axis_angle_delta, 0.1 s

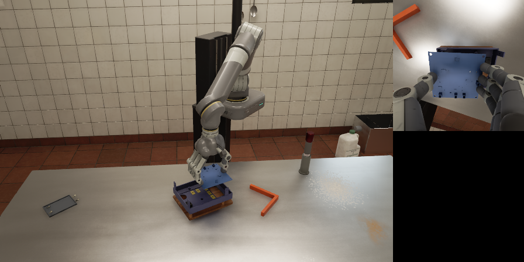R 323 -538 143, 0 1 -100, -39 -92 0, 95, tips 0 -61 176, 30 57 178, 0 57 178, -30 57 178. Base. Camera 981 -1346 883, -59 66 -47, 75 66 -2

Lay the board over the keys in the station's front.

position: -0.7 -0.6 -1.4; rotation: -0.20 -0.31 0.93 1.6; gripper: 8.0; thumb: 0.0 1.9 -0.1; index: 0.0 -1.1 0.0; middle: 0.0 -1.1 0.0; ring: 0.0 -1.1 0.0
base: 0.0 0.0 0.0
